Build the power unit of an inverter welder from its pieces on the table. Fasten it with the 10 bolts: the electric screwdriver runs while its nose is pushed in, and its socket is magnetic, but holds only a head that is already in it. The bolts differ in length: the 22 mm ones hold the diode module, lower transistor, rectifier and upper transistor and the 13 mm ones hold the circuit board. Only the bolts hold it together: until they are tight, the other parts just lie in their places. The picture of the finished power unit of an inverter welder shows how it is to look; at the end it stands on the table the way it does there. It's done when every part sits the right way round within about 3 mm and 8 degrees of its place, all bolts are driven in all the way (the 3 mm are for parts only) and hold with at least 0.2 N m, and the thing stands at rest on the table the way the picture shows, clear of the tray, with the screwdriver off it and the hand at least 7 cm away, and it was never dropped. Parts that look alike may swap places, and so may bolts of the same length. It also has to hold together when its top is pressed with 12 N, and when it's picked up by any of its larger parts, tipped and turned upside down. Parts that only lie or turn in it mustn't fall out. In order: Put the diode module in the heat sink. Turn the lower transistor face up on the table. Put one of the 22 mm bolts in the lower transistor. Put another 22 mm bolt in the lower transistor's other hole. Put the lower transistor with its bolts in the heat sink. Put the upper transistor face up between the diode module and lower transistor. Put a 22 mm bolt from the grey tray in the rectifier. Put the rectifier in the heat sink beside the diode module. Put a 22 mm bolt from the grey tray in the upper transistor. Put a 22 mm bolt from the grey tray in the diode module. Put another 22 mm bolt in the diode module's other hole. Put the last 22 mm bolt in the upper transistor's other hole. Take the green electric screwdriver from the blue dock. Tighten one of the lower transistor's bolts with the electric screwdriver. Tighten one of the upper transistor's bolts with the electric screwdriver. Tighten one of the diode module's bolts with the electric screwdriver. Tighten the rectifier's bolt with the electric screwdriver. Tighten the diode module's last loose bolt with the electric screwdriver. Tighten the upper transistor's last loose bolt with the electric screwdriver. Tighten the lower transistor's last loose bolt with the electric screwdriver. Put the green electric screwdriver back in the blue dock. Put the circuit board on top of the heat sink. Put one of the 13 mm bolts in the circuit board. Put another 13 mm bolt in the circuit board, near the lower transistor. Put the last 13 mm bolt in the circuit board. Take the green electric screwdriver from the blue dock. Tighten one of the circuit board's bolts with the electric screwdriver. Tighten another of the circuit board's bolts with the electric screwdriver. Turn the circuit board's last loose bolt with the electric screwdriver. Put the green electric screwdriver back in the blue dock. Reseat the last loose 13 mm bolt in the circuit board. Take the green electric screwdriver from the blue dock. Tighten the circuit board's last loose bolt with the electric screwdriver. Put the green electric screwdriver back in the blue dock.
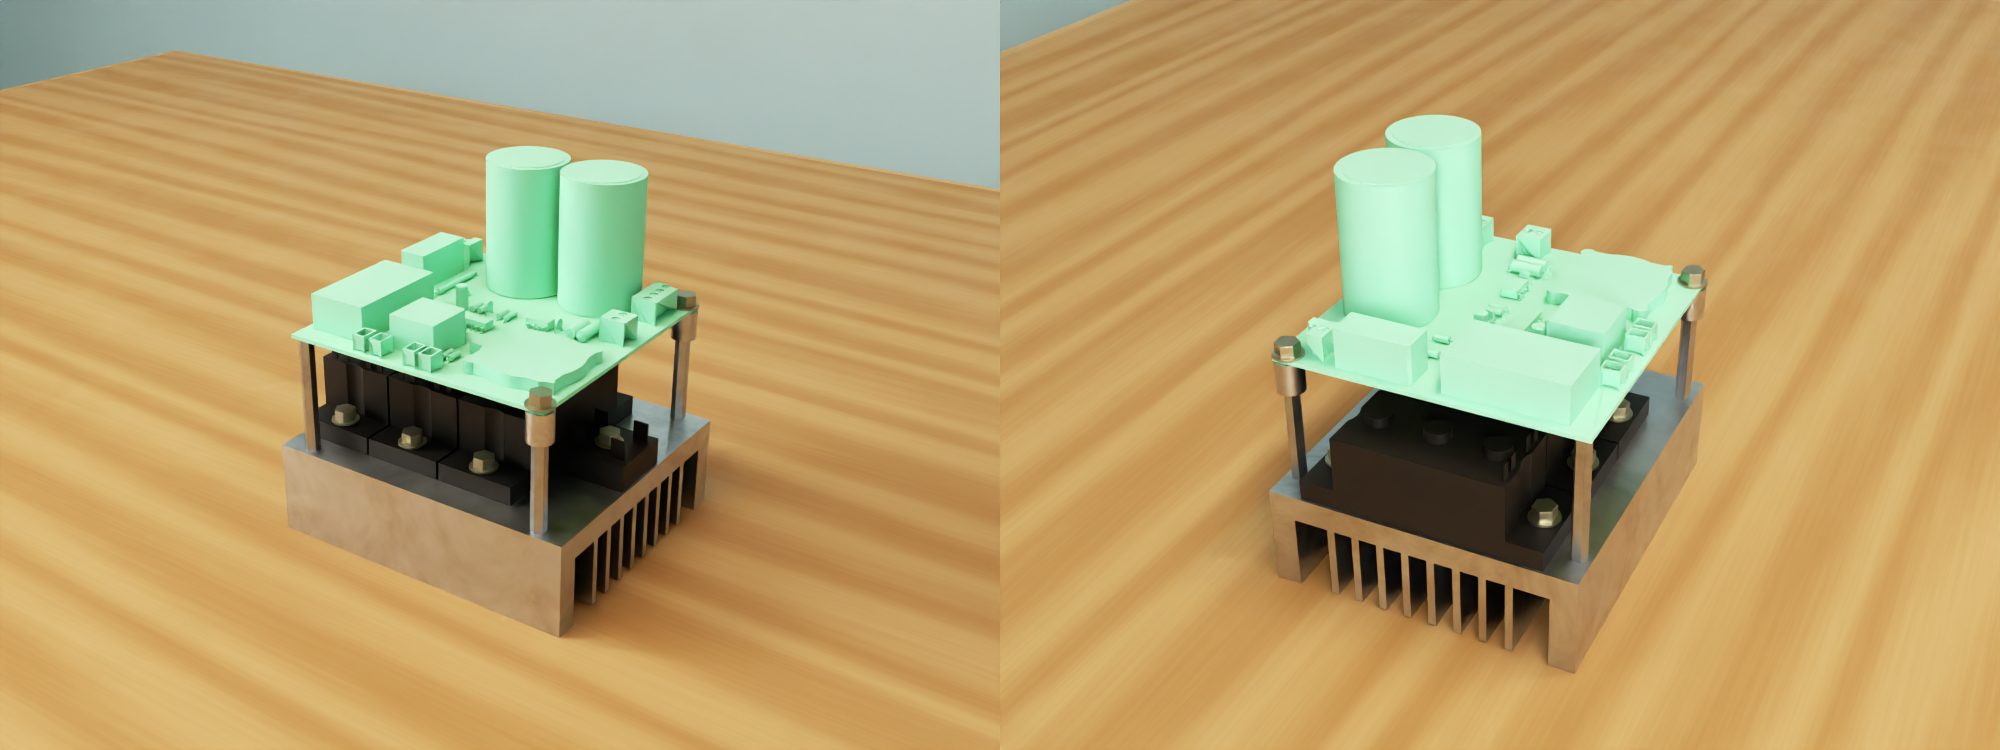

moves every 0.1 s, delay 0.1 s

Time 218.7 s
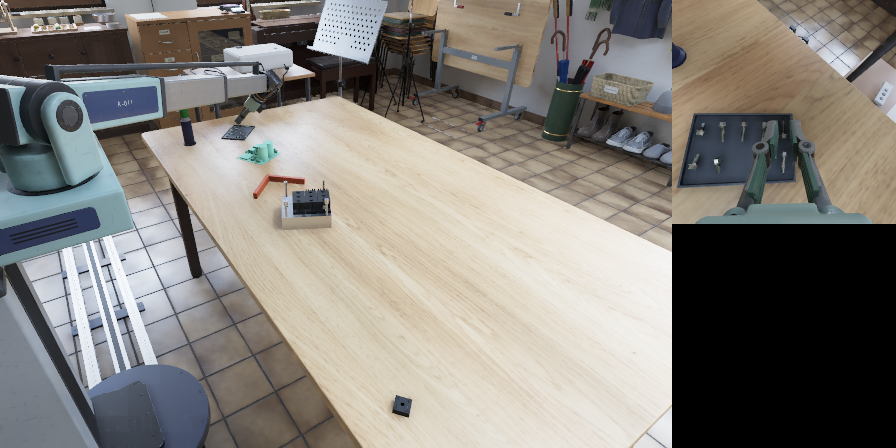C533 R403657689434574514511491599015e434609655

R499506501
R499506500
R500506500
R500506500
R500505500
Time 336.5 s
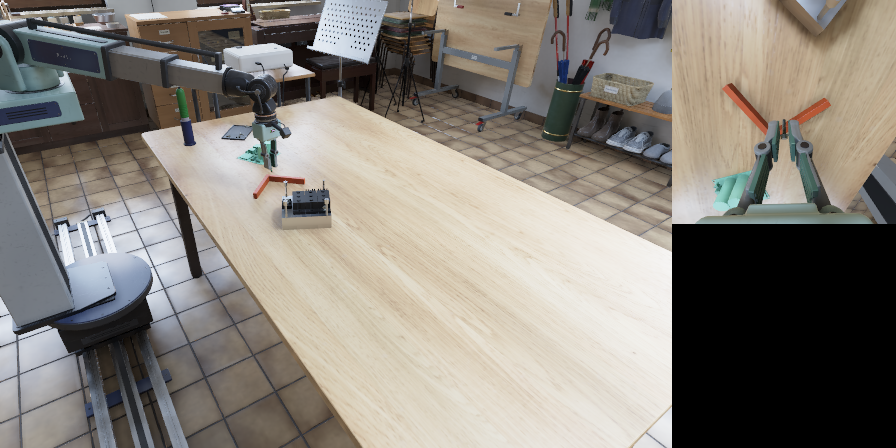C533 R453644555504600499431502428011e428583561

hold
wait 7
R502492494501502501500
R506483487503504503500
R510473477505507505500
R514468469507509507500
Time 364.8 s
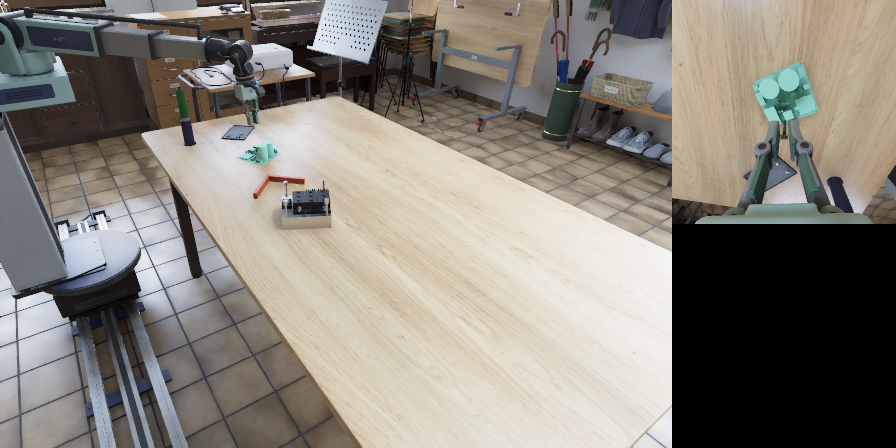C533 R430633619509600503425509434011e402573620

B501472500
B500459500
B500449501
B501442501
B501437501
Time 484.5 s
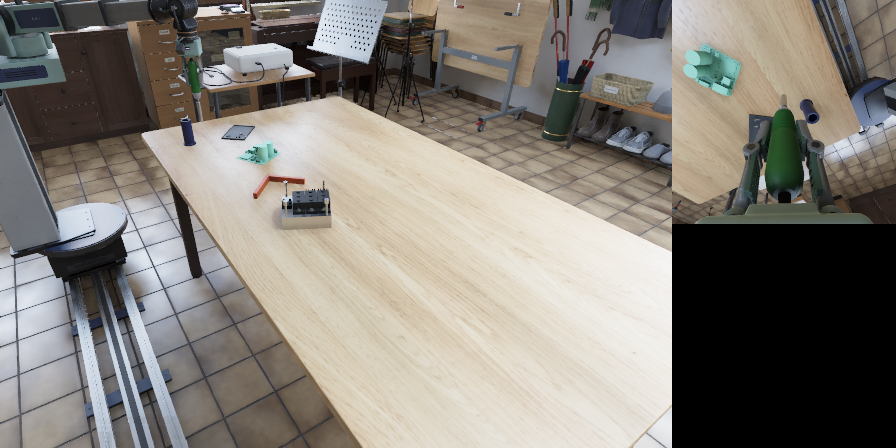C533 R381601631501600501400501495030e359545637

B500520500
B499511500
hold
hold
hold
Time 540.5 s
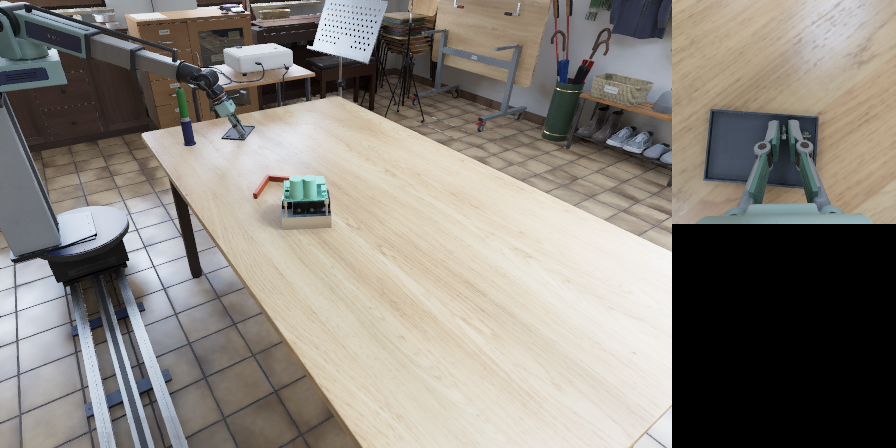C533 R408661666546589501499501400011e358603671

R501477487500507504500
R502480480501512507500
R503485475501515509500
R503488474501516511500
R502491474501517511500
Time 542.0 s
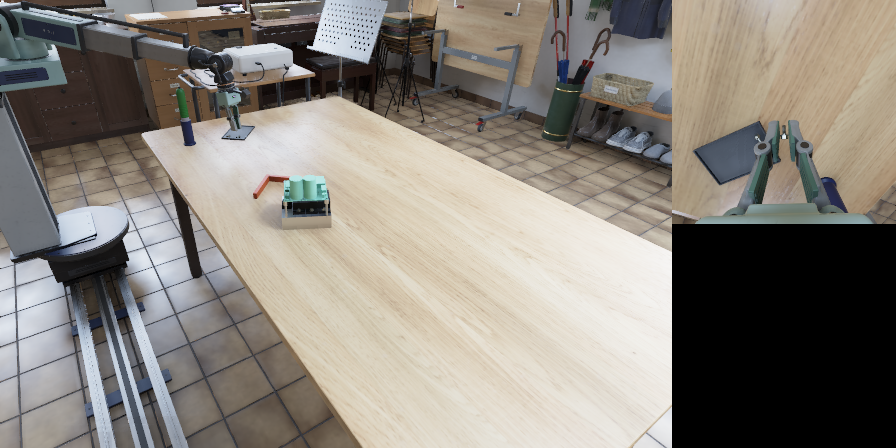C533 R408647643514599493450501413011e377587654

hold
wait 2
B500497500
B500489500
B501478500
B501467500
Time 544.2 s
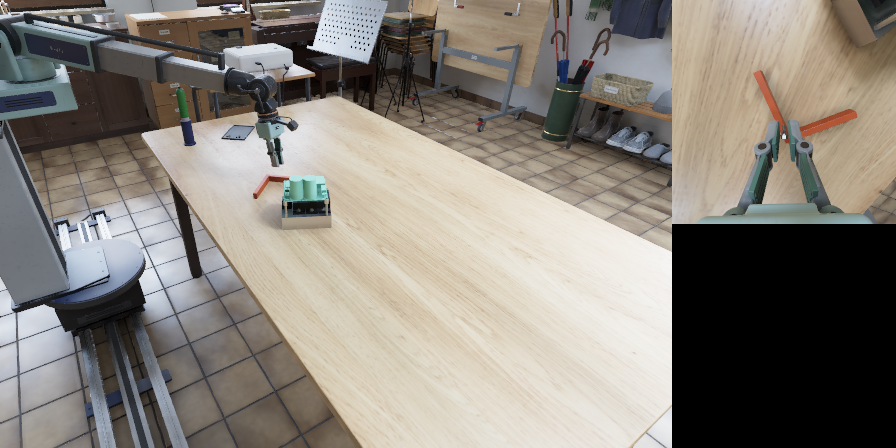C533 R458647564514599493449501414011e426587576

B501487500
hold
hold
hold
hold
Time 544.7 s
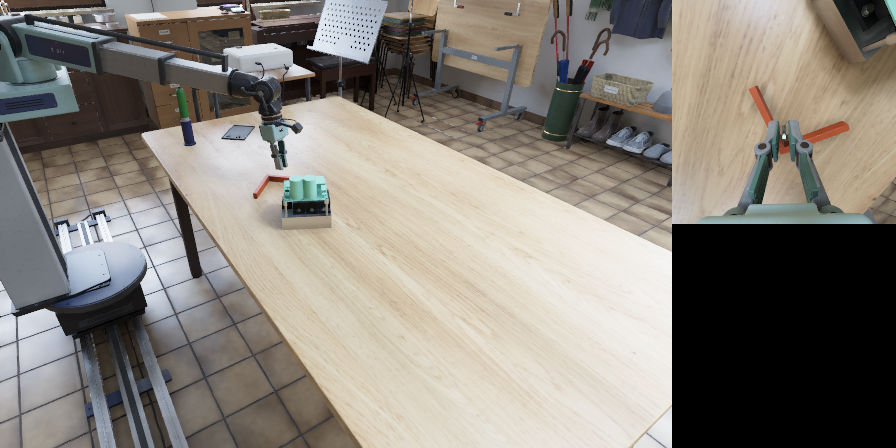C533 R460647560514599493449501414011e430587571

hold
hold
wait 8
R501492496501502501500
R501481491502505503500
R502466483503508505500
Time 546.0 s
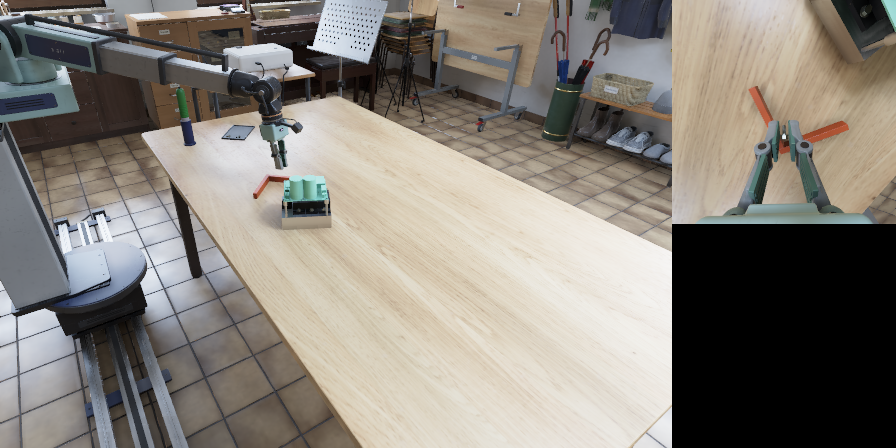C533 R460646560513599493448501414011e430586571

R502455476504511506500
R502453471505514507500
R502457469506516509500
R502466469507518510500
R503473470508518510500
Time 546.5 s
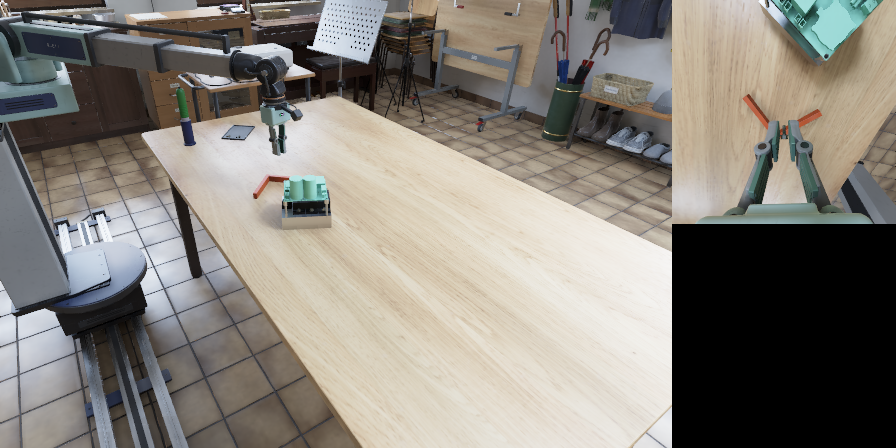C533 R461629549503600498434501425011e436571560

R503480471509519509500
R503485472509519508500
R502489474509519508500
R501493475510519507500
R502496475510519507500
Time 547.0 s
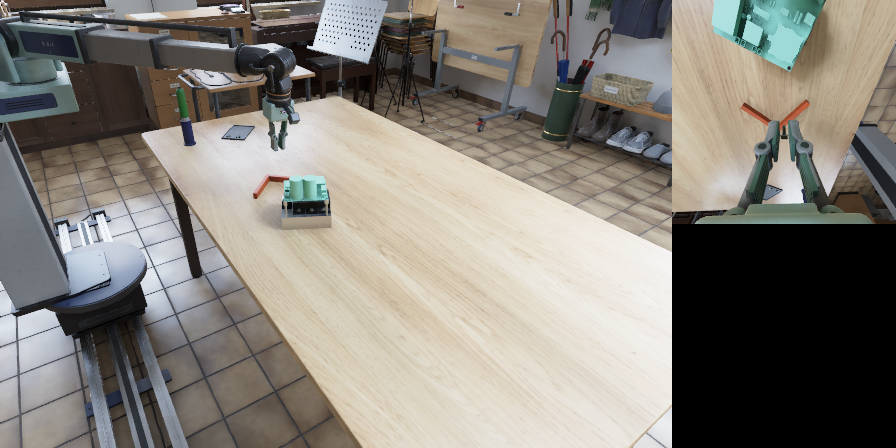C533 R462621538492599512416500446011e445564542

R503498476511519506500
R504499476511519505500
R504500476512519505500
R503500475512519504500
R504499475512519503500
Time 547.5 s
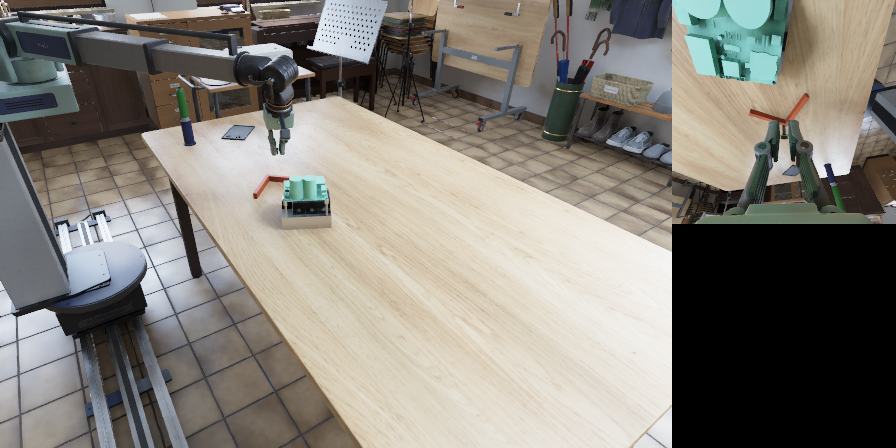C533 R463620528490595530404499472011e448565523

R504499474512519503500
R504499475512519502500
R504500475512519501500
R504500475512519500500
R504500474512519500500
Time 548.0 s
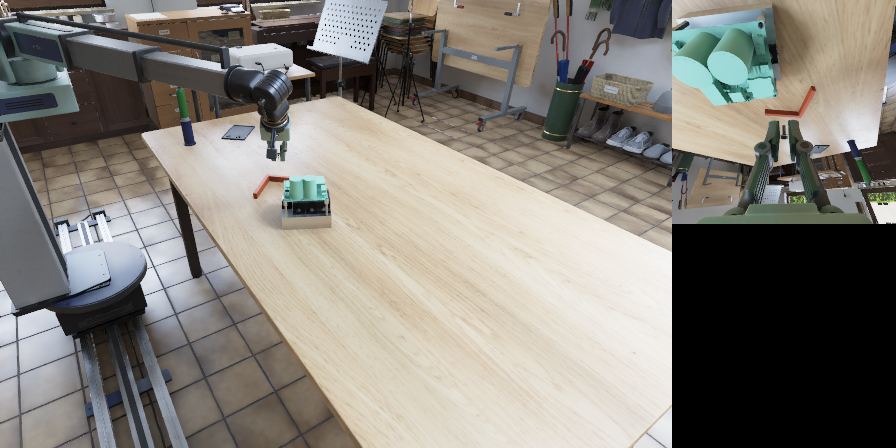C533 R465619518498588548400499499011e447568504

R505501473513519499500
R504503472513519499500
R504504471513519498500
R504506468512520497500
R505509466512519497500
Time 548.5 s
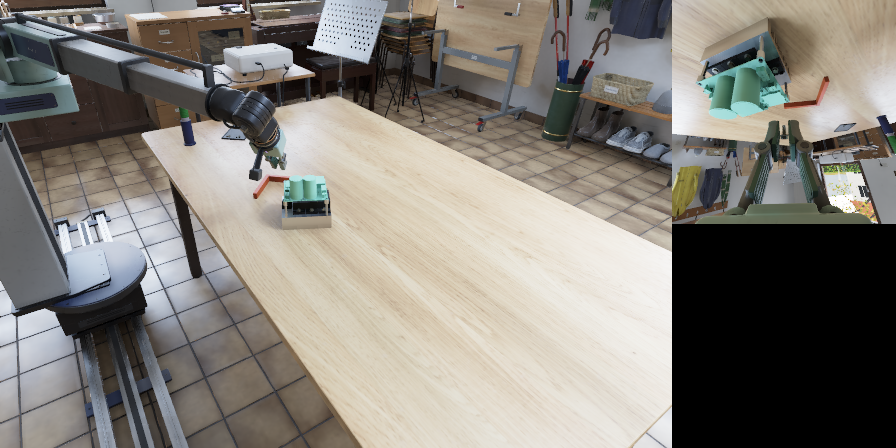C533 R467620506515577562403498526011e441574486

R504516468510517497500
R504523474508513497500
R503528483505509498500
R502530490
R500529495
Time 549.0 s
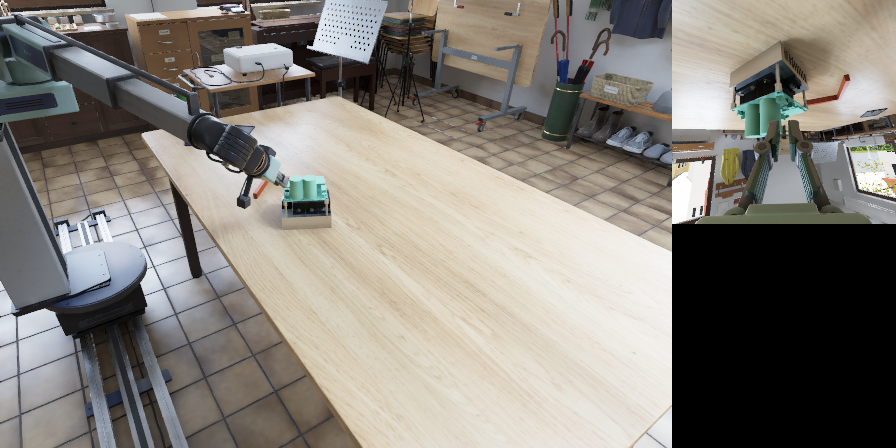C533 R469628495531568566411497545011e433585472

R500527498
R499519500
hold
R500504500
hold
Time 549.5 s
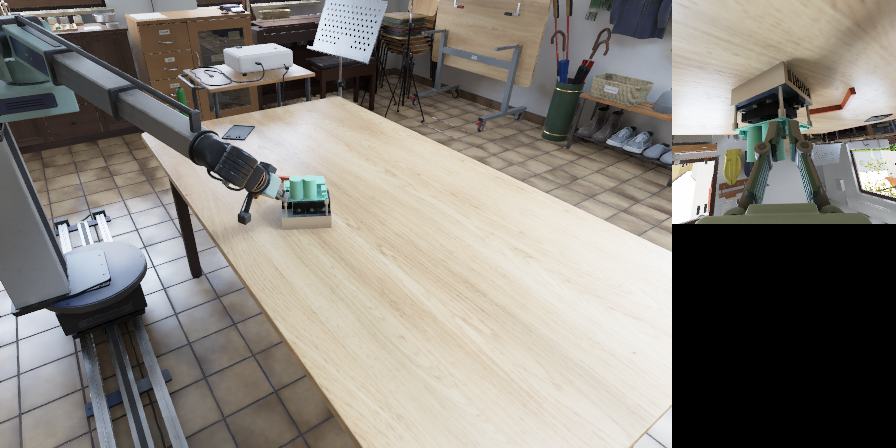C533 R469636495532568566411497546011e433594471

hold
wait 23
R500502501
R501503502501500499500
R501505502
R502505502
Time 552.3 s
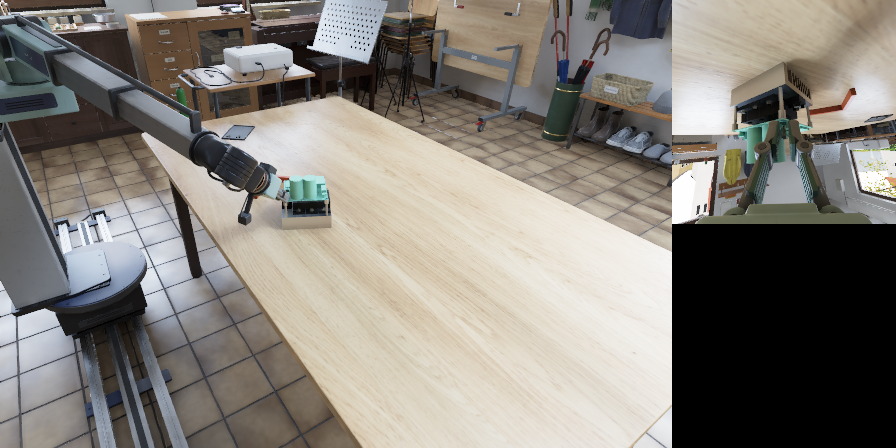C533 R469637495532568566411497546011e433595471

R501506501
R501506501
R500506500
R500505500
R500504500
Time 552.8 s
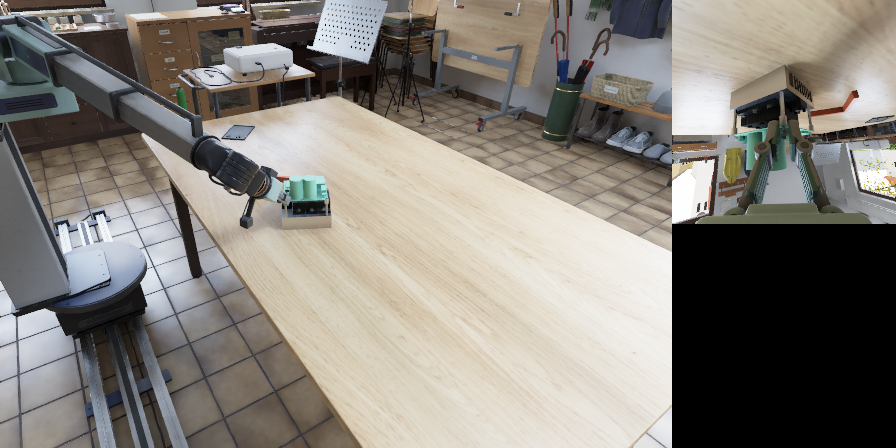C533 R470639495532567567411497546011e433597471

R500504500
hold
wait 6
R499500500
R498501500
hold
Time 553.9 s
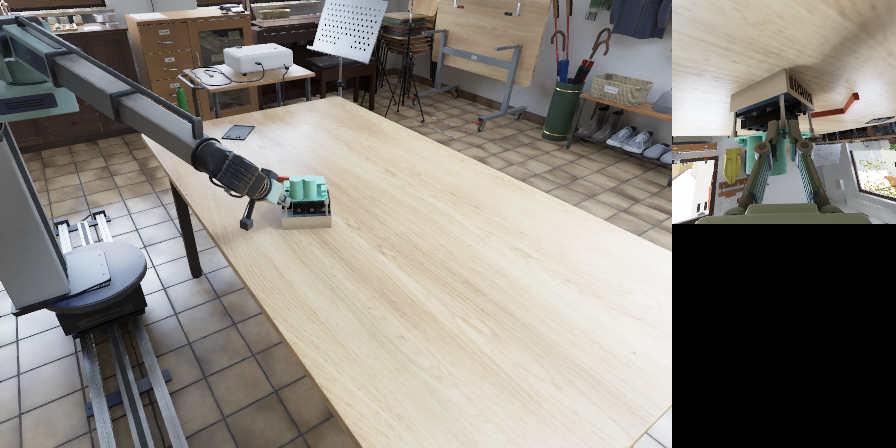C533 R470641495532567567411497546011e433599471

R499502499
R501502499
hold
R502502499
R502502500
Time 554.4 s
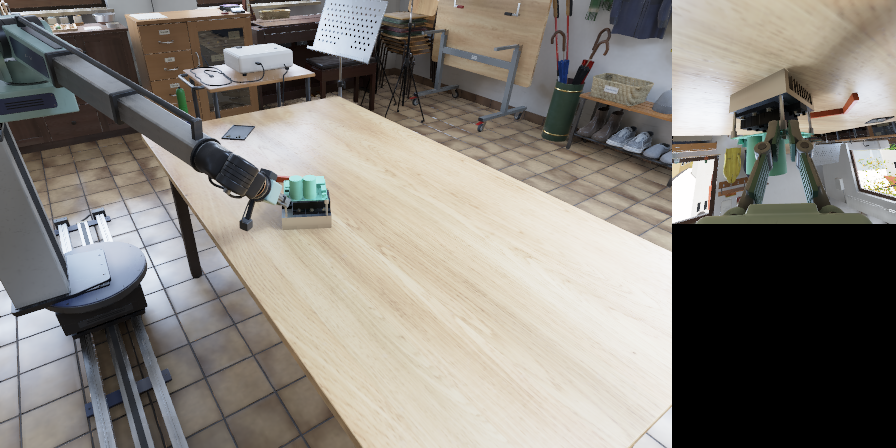C533 R470641495532567567411497545011e433599471

hold
R501502501
R500501501
R499501501
R498501501
hold
R499501500
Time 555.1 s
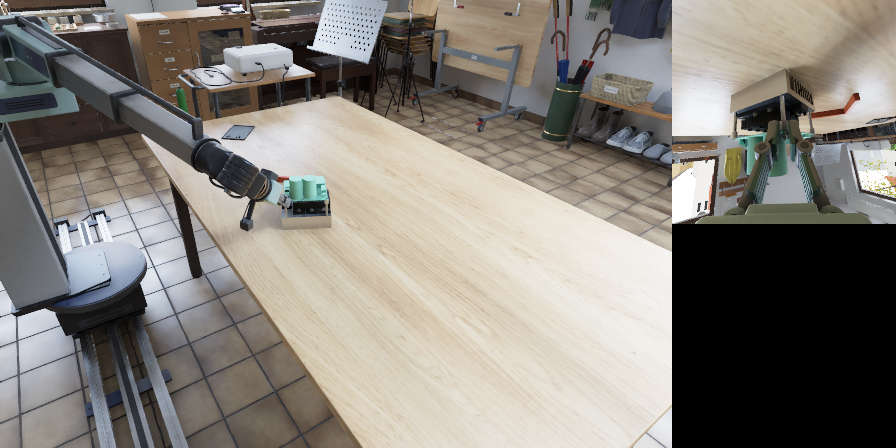C533 R470641495532567567411498546011e433599471

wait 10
R500500500
hold
hold
hold
hold
R500500500500500500515
R500500500500500500504
hold
hold
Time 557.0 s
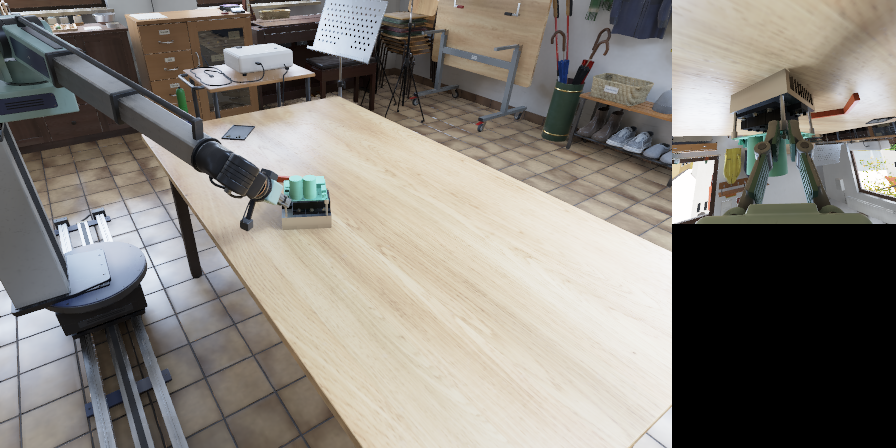C533 R470641495532567567411497546015e433599471

hold
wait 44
R498493495
R494483490
R488474498498495500500
R482469516497489501500
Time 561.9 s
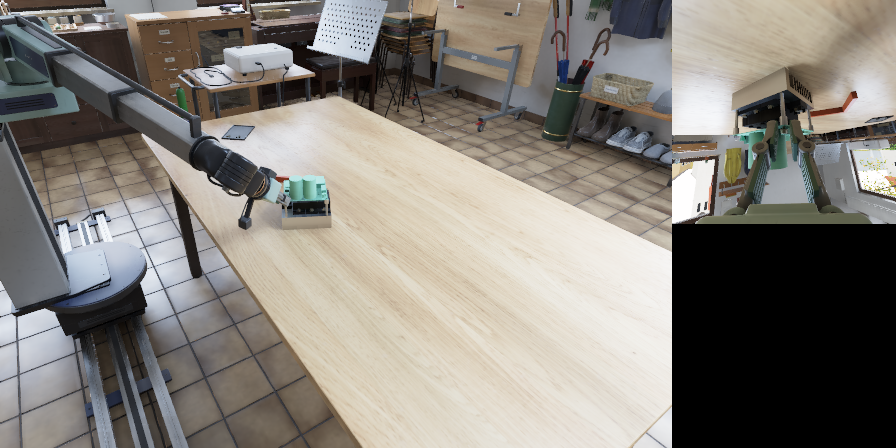C533 R469638493532567567411497546015e433597470

R480470534495483501500
R479474542494480502500
R480480542493478501500
R481485541493477501500
R482490539493477501500
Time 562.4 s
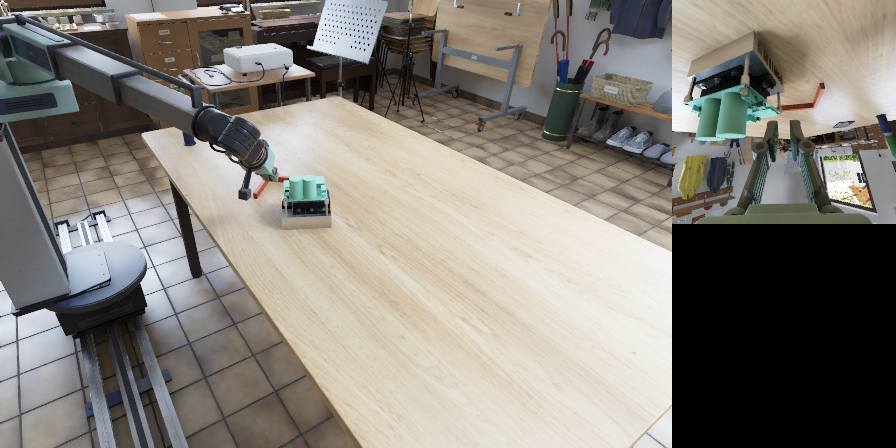C533 R460627507514573567402499522015e433584481

R482492538493477500500
R483493536493478500500
R484495534493478499500
R485497532493478499500
R486498531493477498500
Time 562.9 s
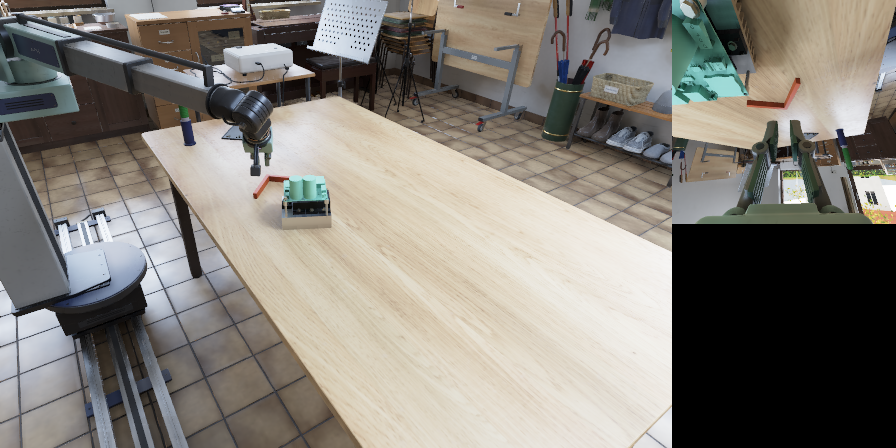C533 R453624523494580560401500490015e437577499

R487499531493477498500
R487499531494477497500
R487500531494477497500
R486500530494478497500
R487500530494478496500
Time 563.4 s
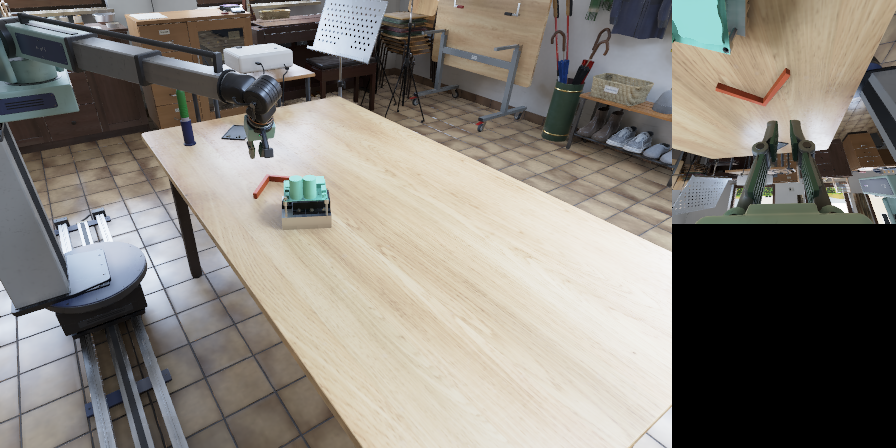C533 R447624536479586547409501457015e439574518

R487500531494478496500
R487500530495478495500
R485501530495478495500
R485501529495478495500
R485500529495477494500
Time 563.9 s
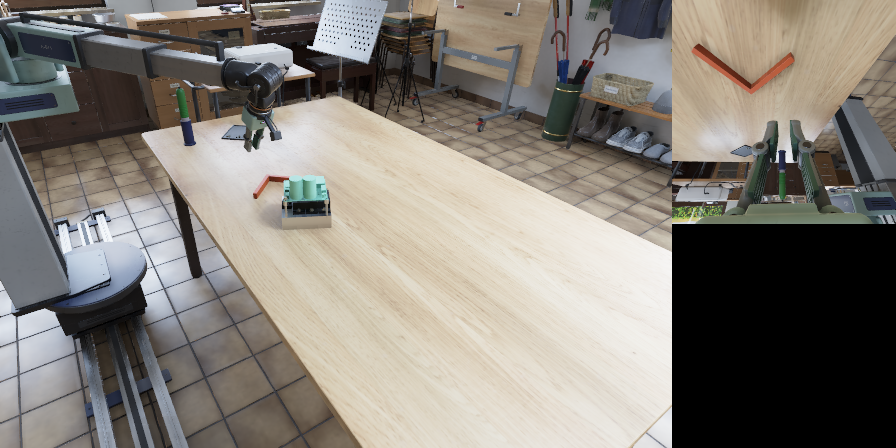C533 R441624548472590532428502431015e436571537

R486500529496477494500
R487500529497478494500
R487501529497478494500
R488501530497478493500
R487500531498478493500
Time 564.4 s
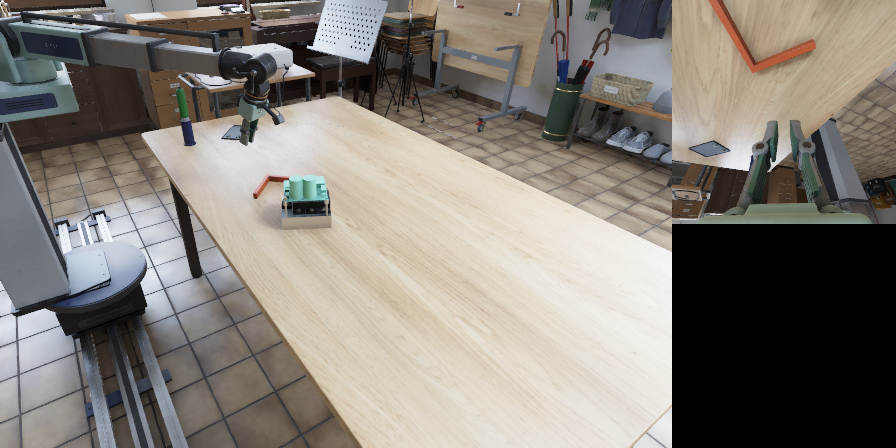C533 R435625560472594517454503411015e430569556

R487501531498478493500
R487502531499478493500
R486504532499478493500
R486506533500478493500
R487508534500478493500
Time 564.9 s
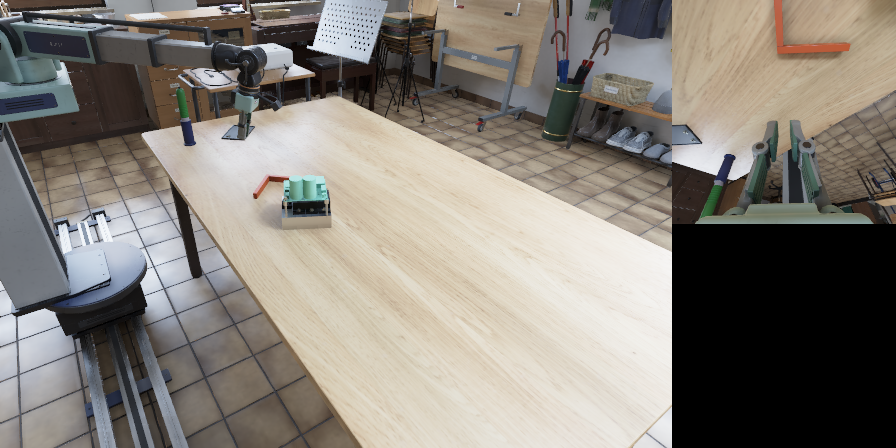C533 R430626572478597507485504401015e420569574

R488511534501478493500
R488513535501478493500
R486519537502478493500
R485526540502478493500
R483532540502480493500
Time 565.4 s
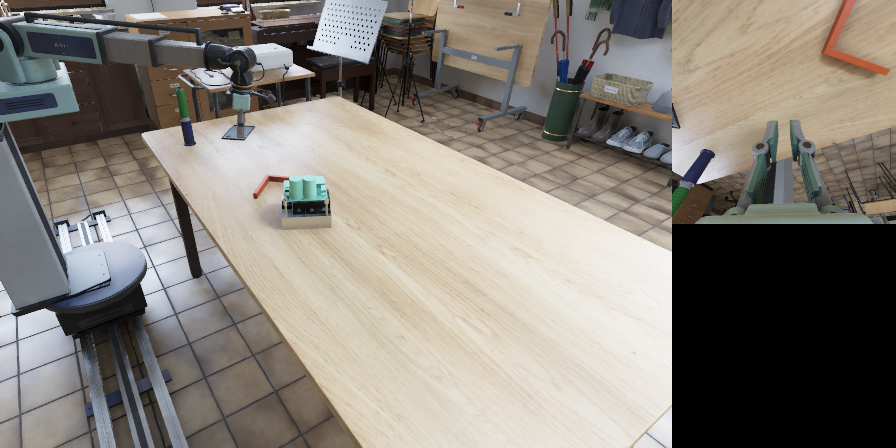C533 R425631587487599502518505402015e410572589

R481536539502481494500
R483532533502485495500
R487526526502488497500
R493516517502493498500
hold
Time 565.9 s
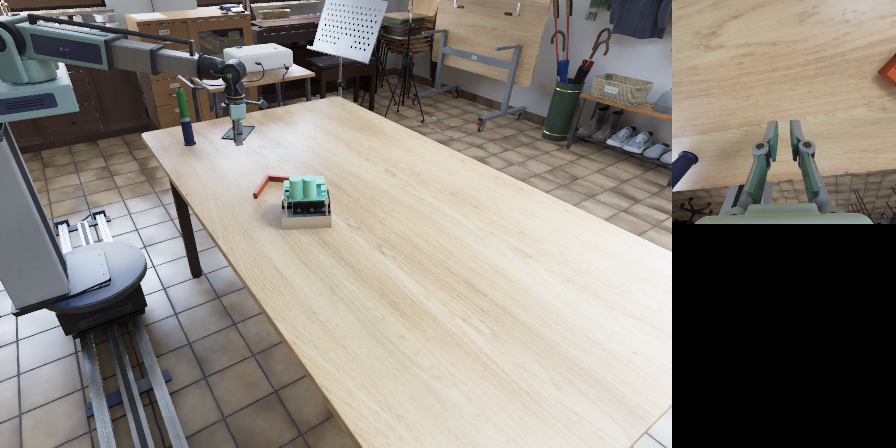C533 R418645601493600502541505409015e398583603

hold
hold
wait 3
B500495500
B500485500
B501472500
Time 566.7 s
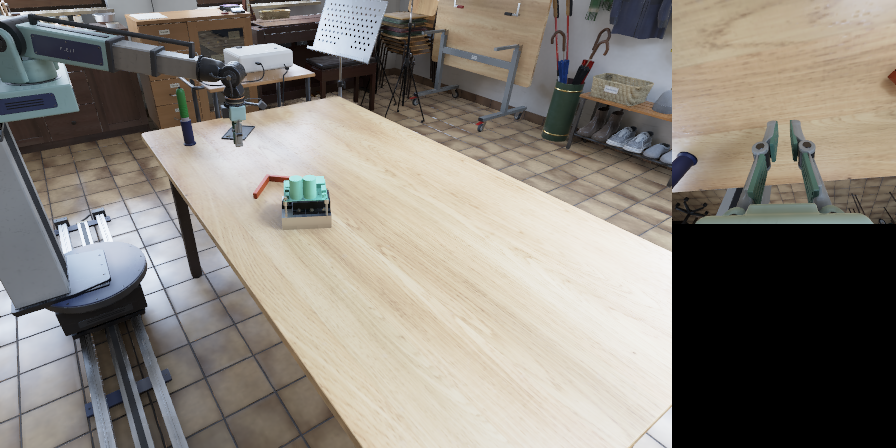C533 R418646602494600503542505410015e397584603

B501460500
B501450500
B502442500
B502437499
B502434499
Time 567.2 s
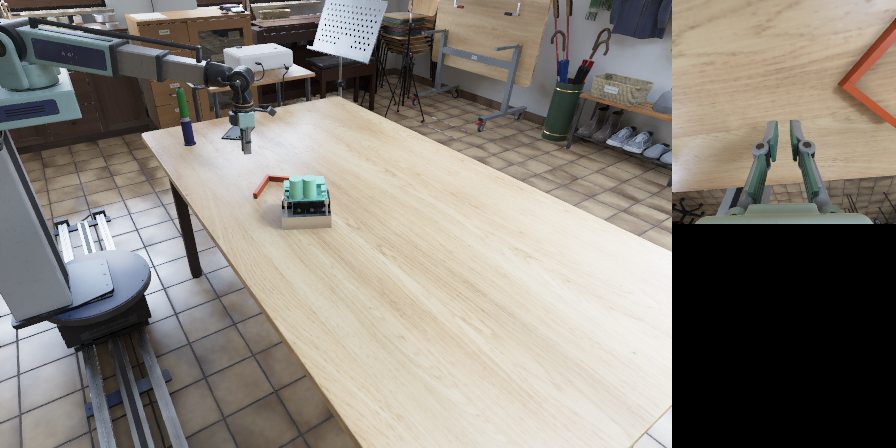C533 R430646583494600503542505409015e409584585

B502435500
B502438500
B502443500
B502450500
B501460500
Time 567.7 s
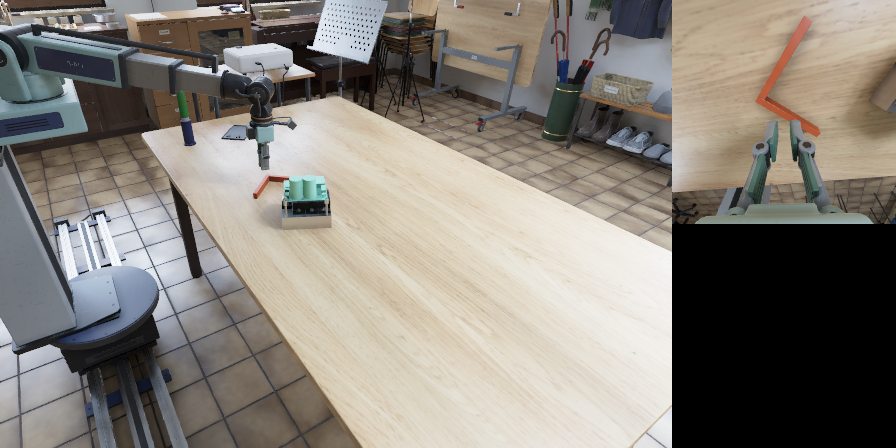C533 R449646554494600503542506409015e428584556

B501472500
B501485500
hold
hold
hold
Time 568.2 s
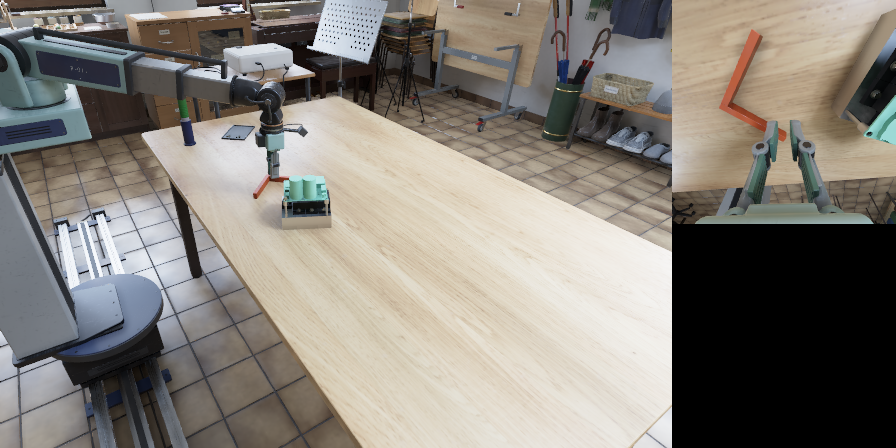C533 R456646543494600504542506409015e435584545

hold
hold
hold
hold
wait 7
R497500507501497499500
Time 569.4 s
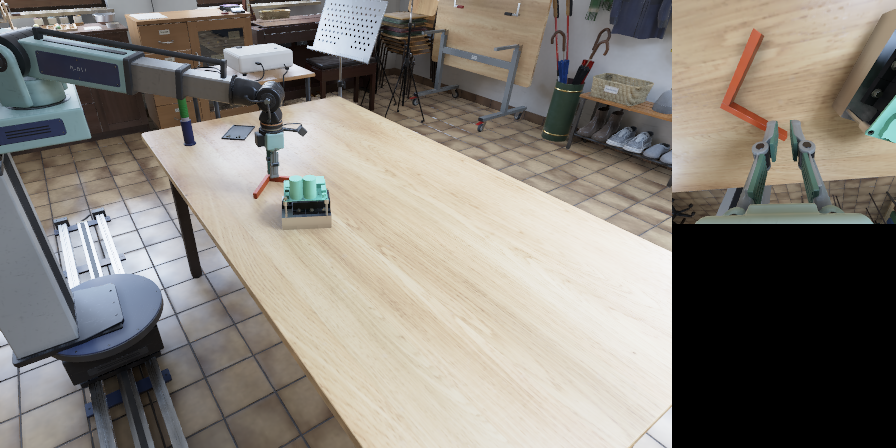C533 R456646544494600503542506409015e435584545

R494500515501492498500
R489501526502487496500
R486501535503482495500
R483501540504480495500
R482500541505479495500
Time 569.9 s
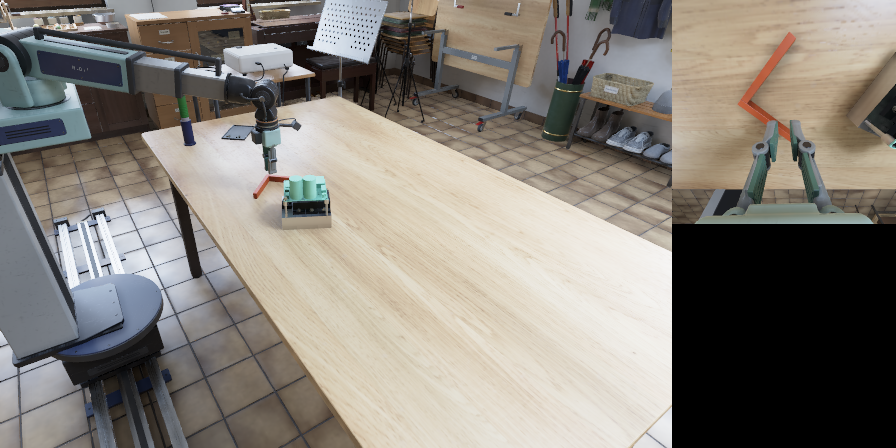C533 R452646552498600505556506417015e430584551

R483500540505479496500
R484500538506479496500
R485501537506479496500
R485501535506479496500
R485501534506479497500
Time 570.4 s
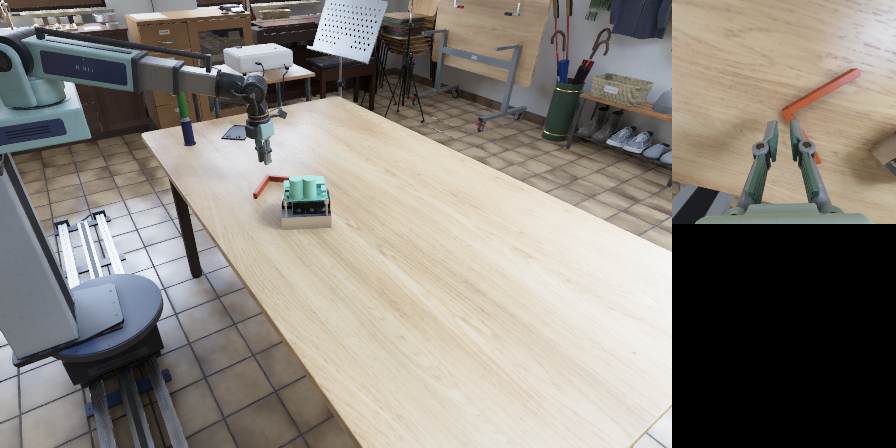C533 R446646569501599512579507439015e421584561

R486500533507479497500
R487500532507479498500
R488499532507479498500
R488499532507479498500
R488499533507479499500
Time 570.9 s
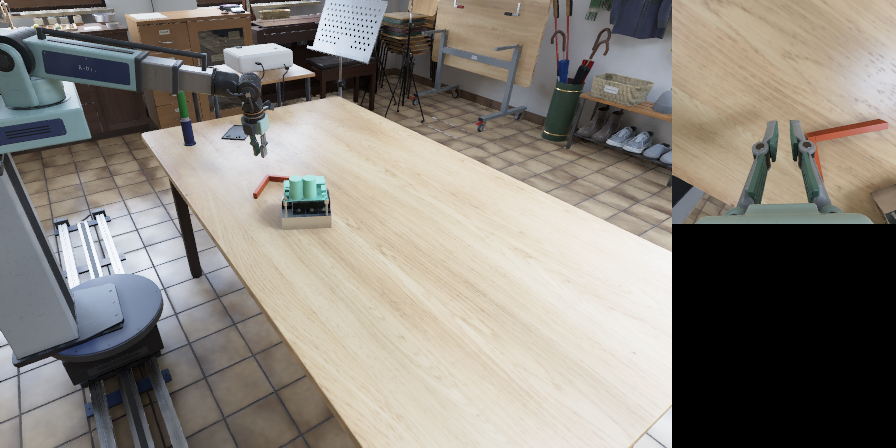C533 R441647583500598522594508466015e416585568

R487499532507479499500
R486499531507479500500
R486499530507479500500
R486500529507479501500
R487500529507479501500
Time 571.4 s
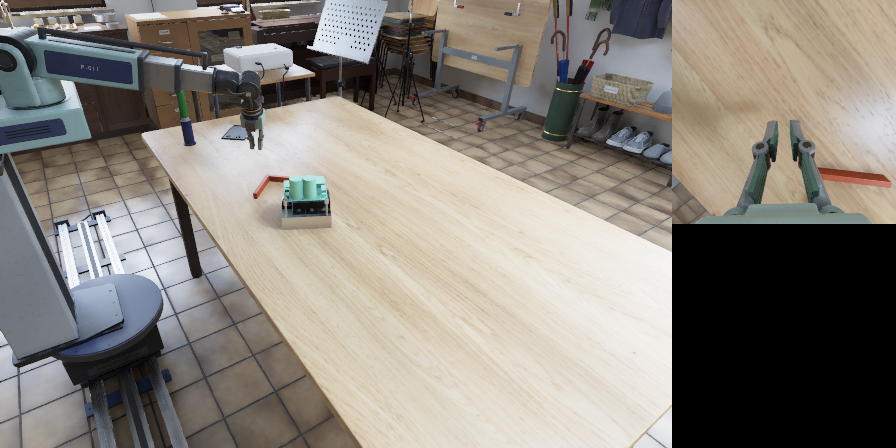C533 R436646596493595530600509497015e414586575

R486500529507479501500
R486500529507479502500
R485499530507479502500
R486500530507479503500
R486500530507479503500
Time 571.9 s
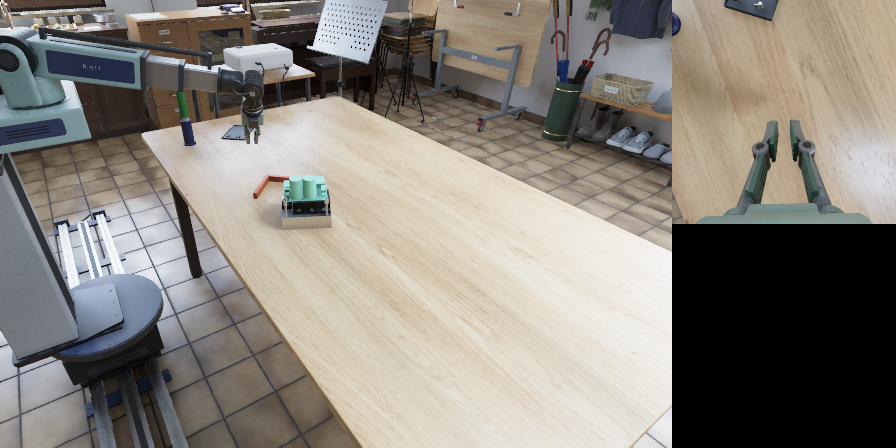C533 R430646609481592535596509528015e416588583

R486501530506479504500
R487501530506479504500
R487501531506480504500
R487501531506480505500
R486501532505479505500
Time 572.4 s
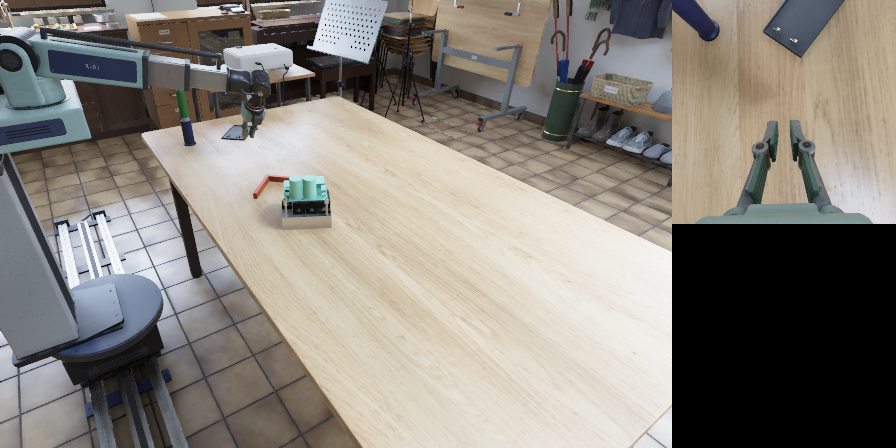C533 R425647622465587535582510556015e419590593

R485502532505479505500
R484503532505479505500
R484504532504479506500
R483506534504479506500
R483508536503479506500
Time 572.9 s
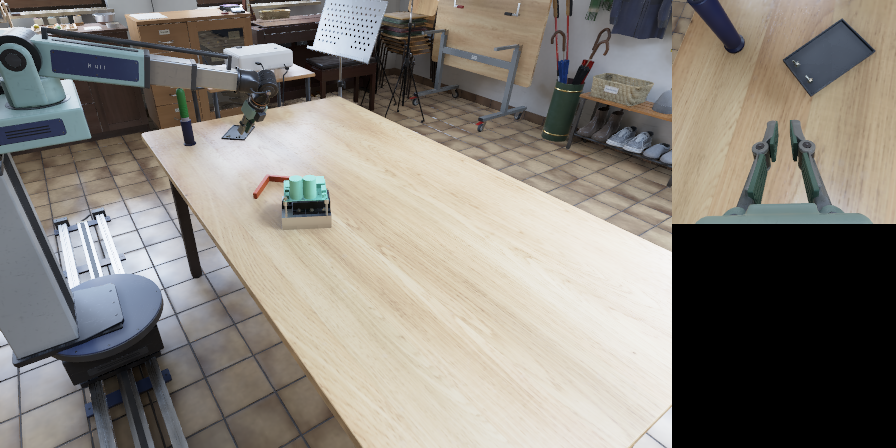C533 R419648636449582527560511579015e423594608

R482510538503480506500
R481511541502480507500
R482513541502480507500
R483514538502481506500
R487516529502485505500
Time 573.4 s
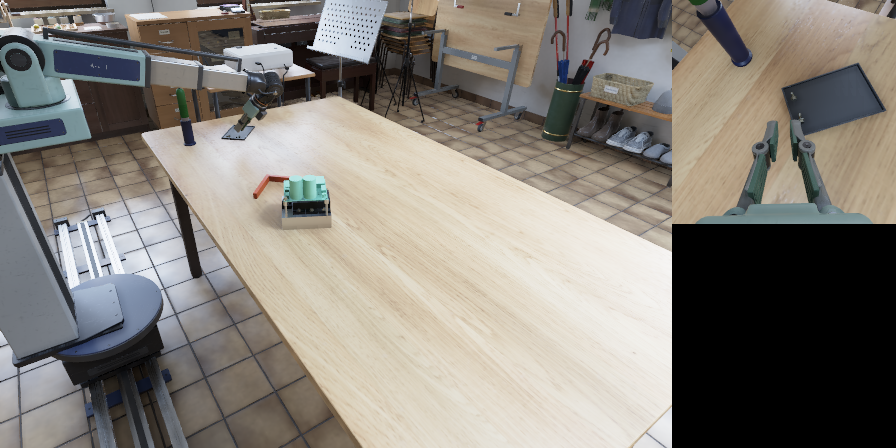C533 R411653653436576513533512594015e426601629

R491516519501490503500
R495512510
R498506504500498501500
hold
hold
